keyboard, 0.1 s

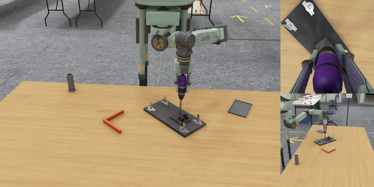R 199 618 1128, 1 100 0, 100 -1 0, 36. Base. Camera 788, 0 50 87, 100 1 0

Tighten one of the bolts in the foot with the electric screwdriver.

> x15
